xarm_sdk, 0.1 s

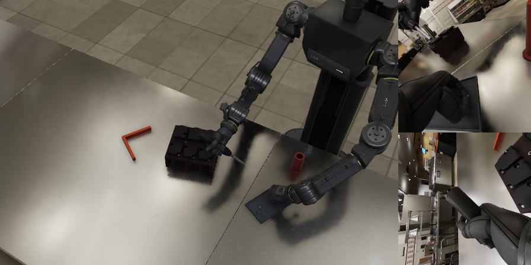R 733 -46 225, 73 64 25, 62 -45 -64, 0, tips 30 55 86, 16 30 60, 5 28 59, -7 25 56, -18 25 53. L 596 162 0, -12 -3 -99, -26 97 0, 0, tips 15 -33 90, 17 -44 91, 5 -37 56, -8 -34 50, -18 -34 45. Base. Camera 1361 515 1326, -45 -46 -76, -71 71 0
right.set_servo_cartesian([732.7, -45.6, 225.0, -68.8, -46.4, -64.3])
right.set_gripper_position(0)
right.move_thumb(30.2, 54.9, 85.6)
right.move_index(16.5, 29.8, 59.6)
right.move_middle(4.8, 28.4, 59.5)
right.move_ring(-7.4, 24.7, 56.0)
right.move_little(-18.0, 24.5, 53.2)
left.set_servo_cartesian([595.9, 161.9, -0.1, 179.9, -7.3, -164.8])
left.set_gripper_position(0)
left.move_thumb(14.8, -33.2, 89.5)
left.move_index(16.6, -43.7, 91.3)
left.move_middle(5.2, -36.9, 55.8)
left.move_ring(-8.0, -34.3, 50.0)
left.move_little(-18.0, -33.8, 45.4)
base.move(0.0, 0.0, 0.0)

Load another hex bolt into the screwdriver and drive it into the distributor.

right.set_servo_cartesian([732.6, -45.5, 225.7, -69.1, -46.4, -64.0])
right.move_thumb(28.3, 59.6, 82.8)
right.move_index(17.8, 37.7, 46.5)
right.move_middle(3.8, 37.4, 48.5)
right.move_ring(-9.1, 36.9, 42.8)
right.move_little(-18.1, 34.4, 37.2)
left.set_servo_cartesian([596.1, 162.4, 4.8, 180.0, -7.2, -164.8])
left.move_thumb(15.0, -35.7, 89.0)
left.move_index(17.0, -40.1, 89.4)
left.move_middle(5.2, -36.9, 56.0)
left.move_ring(-8.0, -34.7, 49.4)
left.move_little(-17.9, -33.8, 45.4)
base.move(0.1, 0.0, 0.0)
